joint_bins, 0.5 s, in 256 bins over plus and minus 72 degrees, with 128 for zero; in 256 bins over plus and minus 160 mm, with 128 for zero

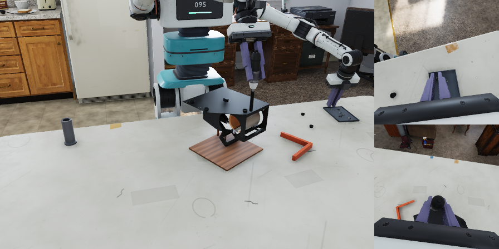R joints 115 -4 -114 66 92 -65 70, 633 51 318, 55 1 -84, 1 -100 -1, 30. L joints 24 66 -29 69 64 -98 166, 324 599 32, -32 7 -94, 11 99 3, 11. Torso joints 389. Base. Camera 1528 -378 659, -86 20 -47, 23 97 0

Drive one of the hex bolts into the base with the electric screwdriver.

128 128 128 128 128 128 128 2 128 128 128 128 128 128 128 21 128 128 128 128
